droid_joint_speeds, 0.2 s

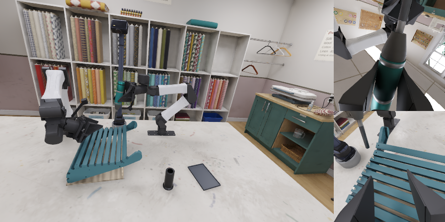R joints 17 16 103 83 33 60, 268 -66 174, -44 74 -51, 84 54 7, 62. L joints 91 -46 145 -12 134 4, 169 15 276, 68 -74 4, 73 67 -11, 38. Camera 990 135 556, -91 18 -37, 15 98 11

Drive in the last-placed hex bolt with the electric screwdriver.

[0.00, 0.00, 0.00, 0.00, 0.00, 0.00, 0.17, 0.02, 0.22, 0.01, -0.06, 0.09, 0.01, 0.63]
